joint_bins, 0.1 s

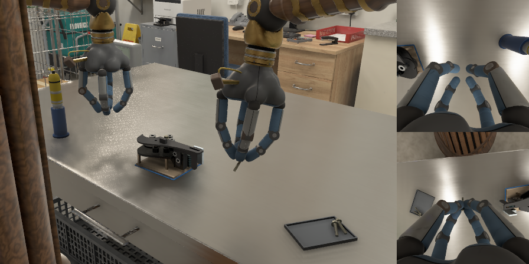R joints 87 67 -125 121 63 -76 36, 390 -345 127, -15 13 -98, 98 13 -14, 6, tips 0 -9 179, 11 2 180, 1 17 178, -18 -1 178. L joints 27 56 -95 81 57 -81 -19, 676 44 107, 0 0 -100, -23 97 0, 29, tips 0 24 179, 24 0 179, 0 -24 179, -23 1 179. Torso joints 512. Base. Camera -404 -375 488, 92 14 -37, 15 -99 1

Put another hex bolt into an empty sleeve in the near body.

118 124 129 134 113 121 144 0 128 128 128 128 128 128 128 128 128 128 128 128 128 128 128 128 128 128 128 37 128 128 128 128 128 128 128 128 128 128 128 128 128 128 128 128
